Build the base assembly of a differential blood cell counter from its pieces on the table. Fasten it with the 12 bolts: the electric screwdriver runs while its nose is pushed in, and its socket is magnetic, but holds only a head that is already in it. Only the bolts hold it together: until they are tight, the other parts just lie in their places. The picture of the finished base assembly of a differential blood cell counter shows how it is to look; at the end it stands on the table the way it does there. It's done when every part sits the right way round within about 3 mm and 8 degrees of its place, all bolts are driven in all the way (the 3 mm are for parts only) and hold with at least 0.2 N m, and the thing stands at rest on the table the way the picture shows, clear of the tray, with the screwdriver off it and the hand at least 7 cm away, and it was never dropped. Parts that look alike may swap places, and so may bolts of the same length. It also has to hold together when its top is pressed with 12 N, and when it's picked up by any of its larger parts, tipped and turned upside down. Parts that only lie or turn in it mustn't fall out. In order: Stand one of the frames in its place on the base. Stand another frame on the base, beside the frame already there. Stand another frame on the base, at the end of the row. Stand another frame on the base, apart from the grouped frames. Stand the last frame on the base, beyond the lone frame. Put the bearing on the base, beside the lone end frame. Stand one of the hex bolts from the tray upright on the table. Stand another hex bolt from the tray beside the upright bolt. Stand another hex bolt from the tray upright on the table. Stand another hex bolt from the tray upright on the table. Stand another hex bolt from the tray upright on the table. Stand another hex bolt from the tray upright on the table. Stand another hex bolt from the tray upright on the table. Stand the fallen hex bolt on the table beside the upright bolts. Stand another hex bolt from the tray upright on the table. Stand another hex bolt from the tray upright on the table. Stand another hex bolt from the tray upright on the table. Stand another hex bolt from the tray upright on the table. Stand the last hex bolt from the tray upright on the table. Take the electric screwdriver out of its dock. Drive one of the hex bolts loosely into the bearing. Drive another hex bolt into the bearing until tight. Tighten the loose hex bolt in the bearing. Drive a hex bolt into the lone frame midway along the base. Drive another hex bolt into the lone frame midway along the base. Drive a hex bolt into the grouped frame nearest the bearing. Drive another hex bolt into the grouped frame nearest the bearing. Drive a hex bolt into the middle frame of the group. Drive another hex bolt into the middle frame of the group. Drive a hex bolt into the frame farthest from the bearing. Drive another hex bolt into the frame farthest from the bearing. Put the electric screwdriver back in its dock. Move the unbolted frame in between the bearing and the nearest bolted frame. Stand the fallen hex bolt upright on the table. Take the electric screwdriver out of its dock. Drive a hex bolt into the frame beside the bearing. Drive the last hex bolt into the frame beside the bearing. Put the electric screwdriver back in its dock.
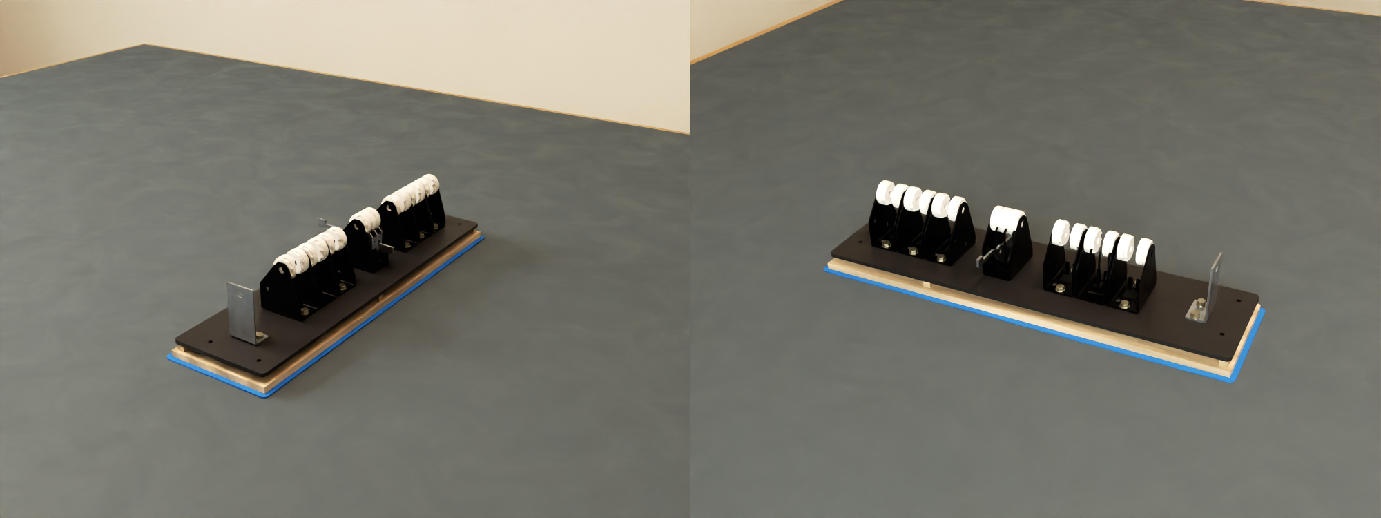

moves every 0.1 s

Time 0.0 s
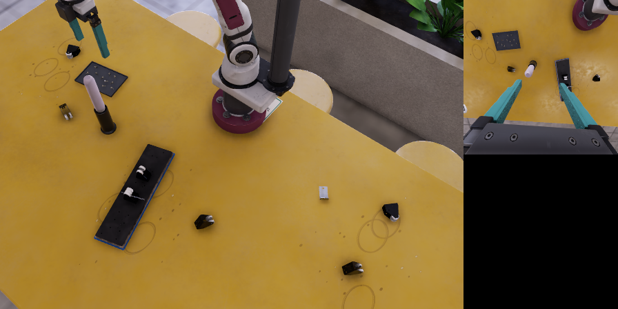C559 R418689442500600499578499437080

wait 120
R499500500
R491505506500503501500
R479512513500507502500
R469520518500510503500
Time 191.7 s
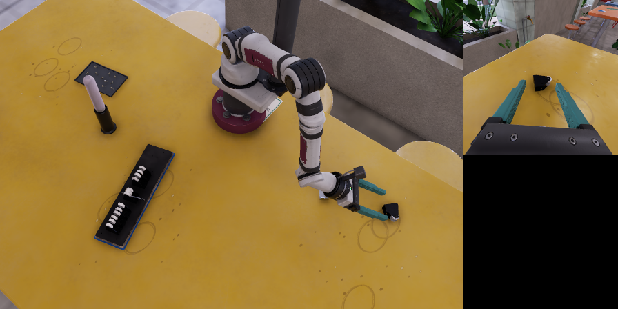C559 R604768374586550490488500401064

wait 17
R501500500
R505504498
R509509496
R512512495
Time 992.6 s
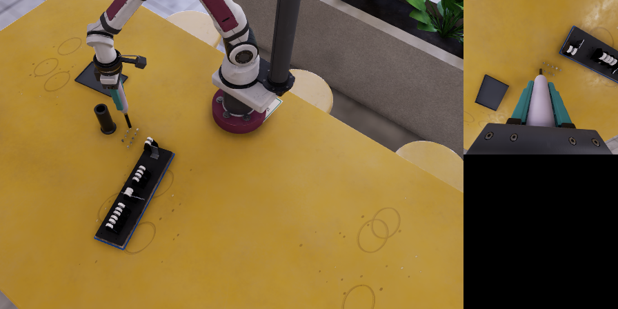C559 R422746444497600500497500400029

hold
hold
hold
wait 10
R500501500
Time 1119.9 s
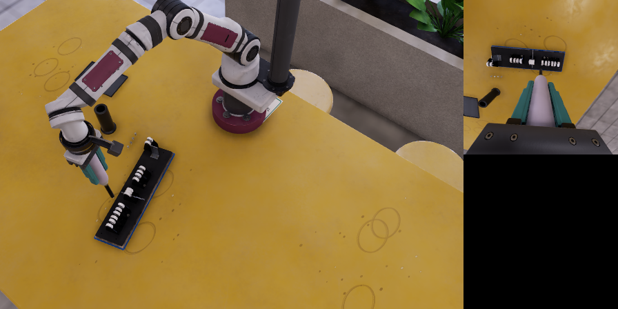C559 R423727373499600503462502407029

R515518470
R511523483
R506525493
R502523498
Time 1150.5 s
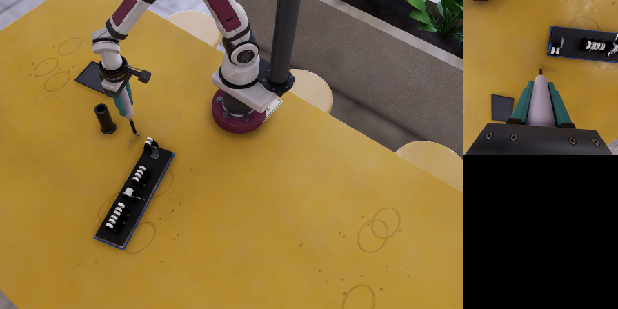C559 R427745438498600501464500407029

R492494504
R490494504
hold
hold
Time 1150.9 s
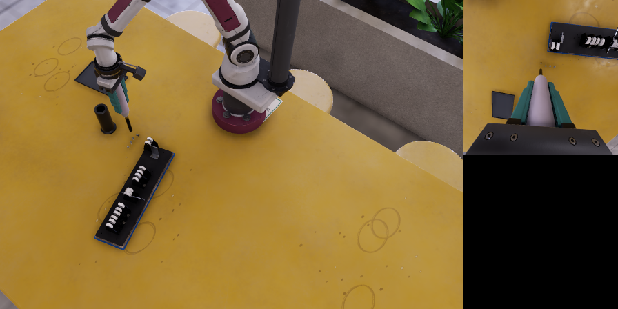C559 R424743439498600501464500407029

R500499500
hold
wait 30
R500494500
R501489500
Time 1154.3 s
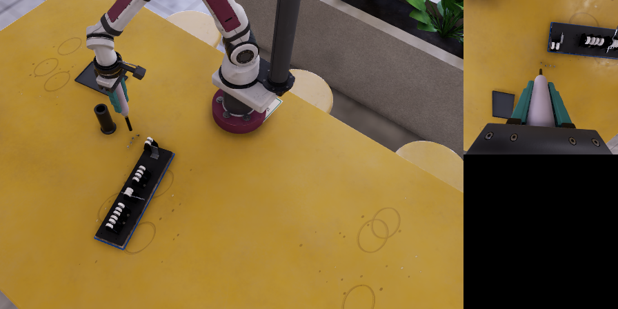C559 R424742439498600501464500407029

R500485500
R499486500
R499490500
hold
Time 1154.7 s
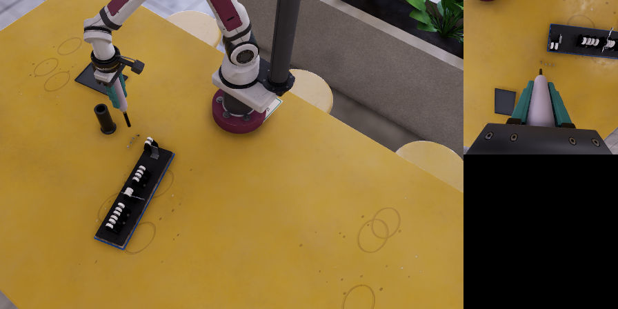C559 R424737439498600501464500407029

hold
hold
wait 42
R501503499
R504515498
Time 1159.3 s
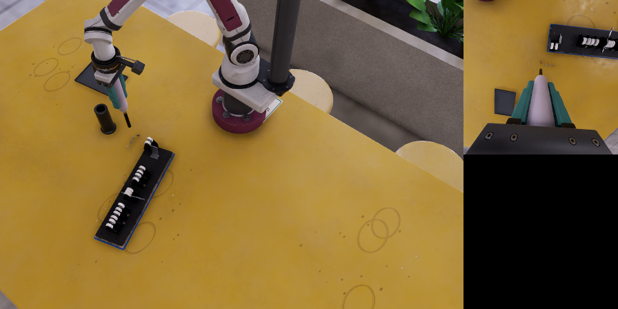C559 R425738439498600501464500407029

R508526496
R509524497
R505512498
hold
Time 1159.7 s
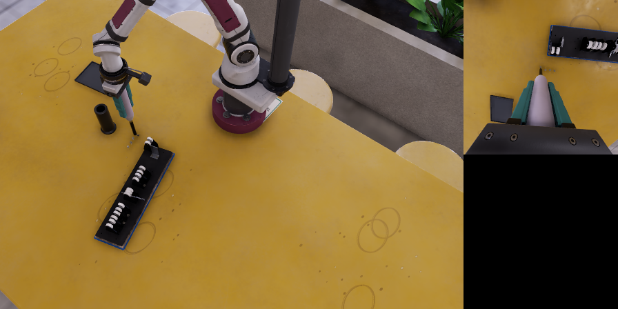C559 R427746438498600501464500407029

hold
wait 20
R501498500
R501496500
R500496500
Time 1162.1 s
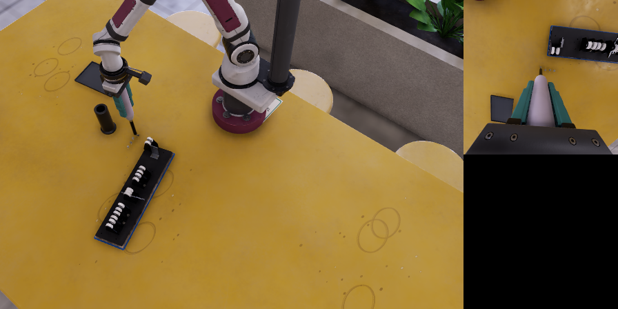C559 R427745438498600501464500407029

hold
hold
R500499500
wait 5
R496497497
R491495494
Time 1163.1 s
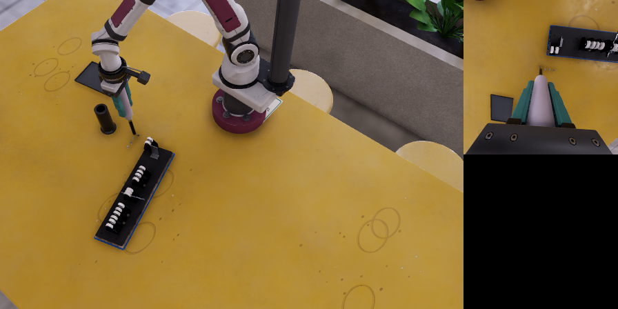C559 R426745437498600501464501407029

R489494493
R490495493
R493496495
R497498498
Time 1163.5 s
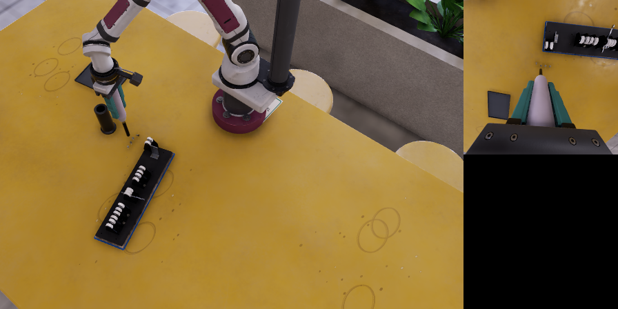C559 R423743435498600501464501407029

hold
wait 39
R501499500
R505502499
R509504497
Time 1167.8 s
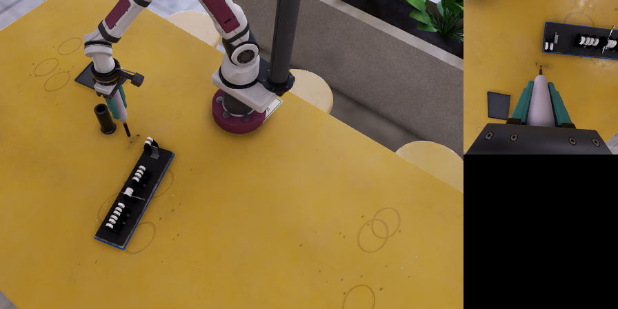C559 R424744435497600501464500407029

R509504497
R505501498
hold
hold
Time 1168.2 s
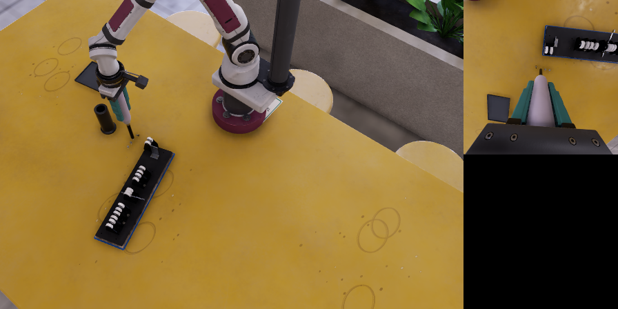C559 R426745434498600501464500407029

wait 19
R500500500
R500501500
R500502500
hold
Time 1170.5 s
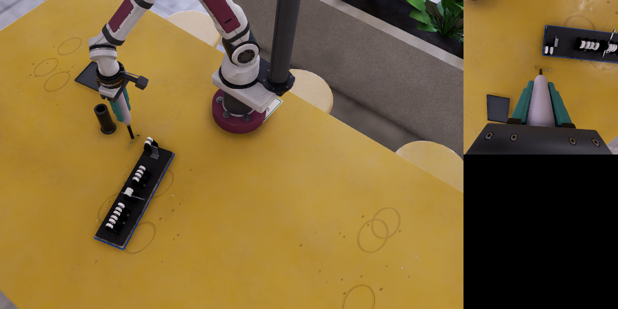C559 R426745434498600501464500407029

hold
hold
hold
hold
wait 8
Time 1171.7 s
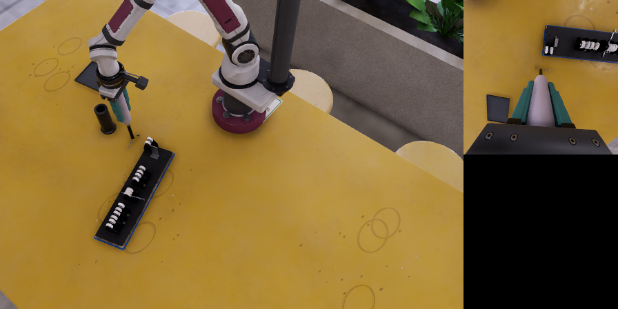C559 R426746434498600501464500407029

hold
hold
hold
hold
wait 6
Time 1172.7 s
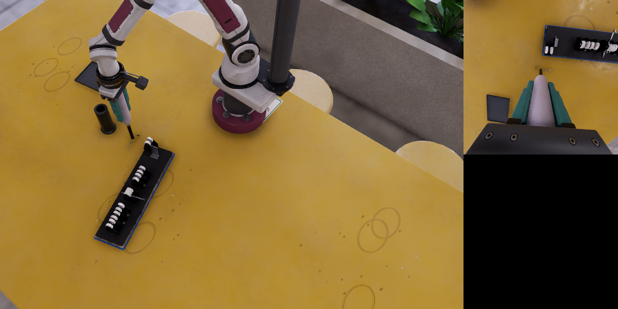C559 R426746434498600501464500407029

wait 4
R500500500
R500501500
hold
R500498500
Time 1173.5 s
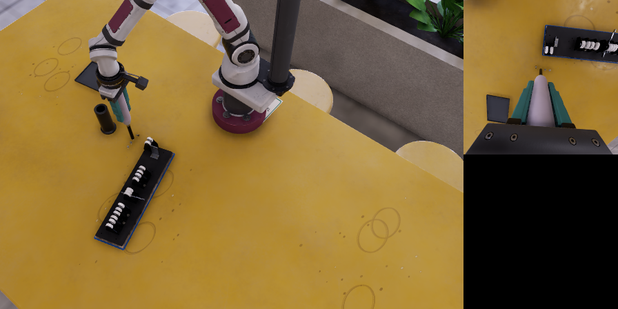C559 R426746434498600501464500407029

R500495500
R498491498
R495486493
R489484483
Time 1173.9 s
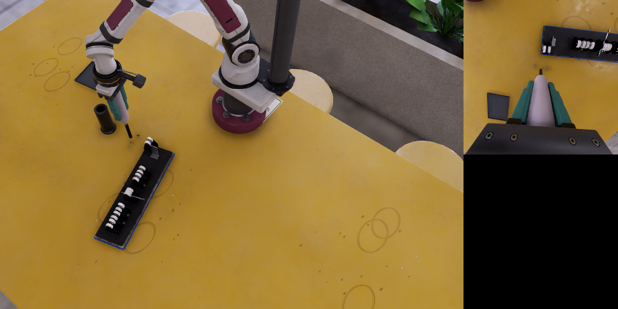C559 R424742432498600502464501407029

R482485470500499500500
R477487460
R476489455500499500500
R479489452500500500500
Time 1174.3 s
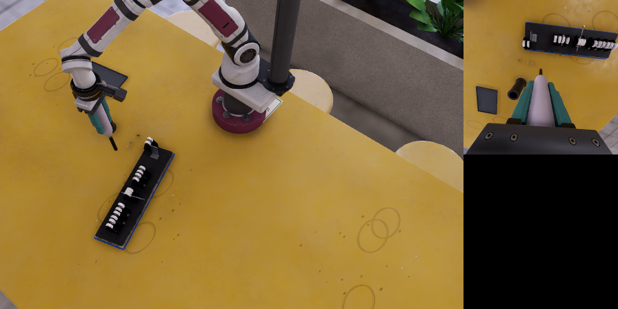C559 R416737416499600503465502406029

R482490451
R487491449
R492493446
R498493445499500500500
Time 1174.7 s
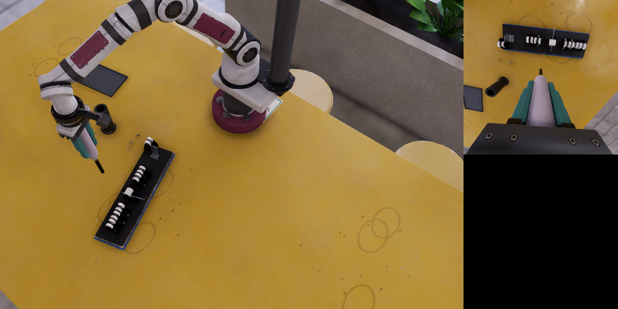C559 R411733395499600503465502406029

R502494444499501500500
R506495445
R510496446498501500500
R513498451
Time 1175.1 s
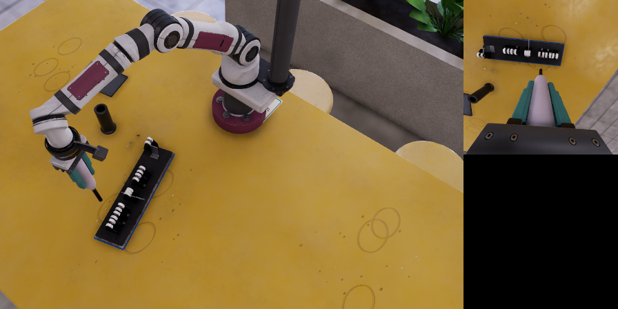C559 R414731373499600503464502407029

R514502459498501500500
R512509470
R507517484
R503521494
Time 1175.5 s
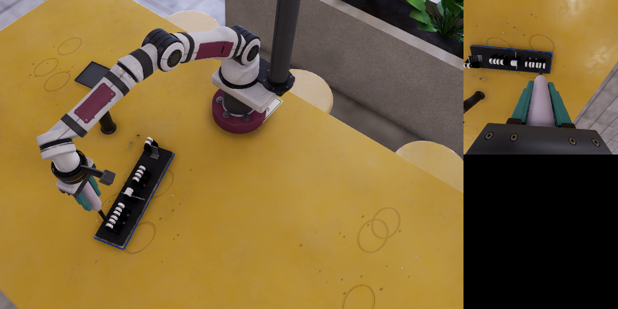C559 R418736362499600501463501407029

R502520498
R502514499
R501508499
hold
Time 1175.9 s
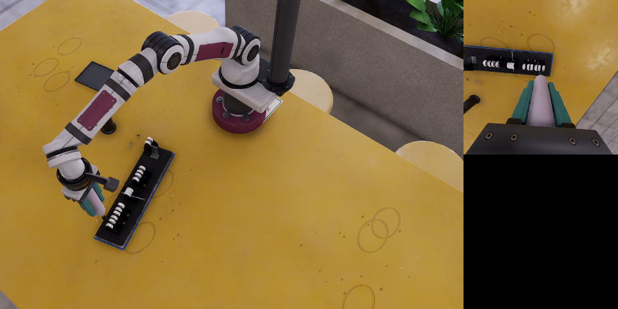C559 R419742362499600501463501407029

hold
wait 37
R500500500
R500502500
R500503500
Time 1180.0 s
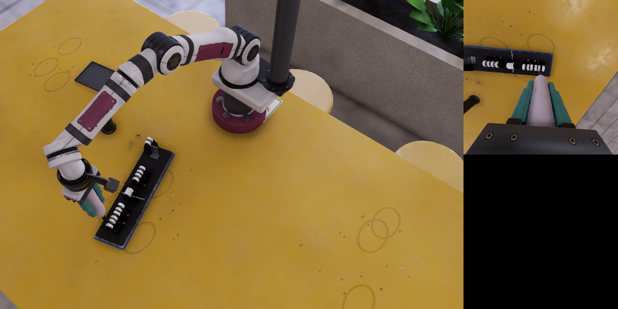C559 R419742362499600501463501407029

R500502500
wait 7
R500500500
R500502500
R500504500
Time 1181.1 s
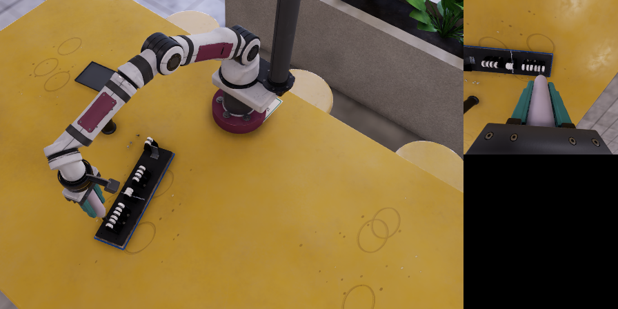C559 R419743362499600501463500407029

R500506501
hold
R500503500
hold
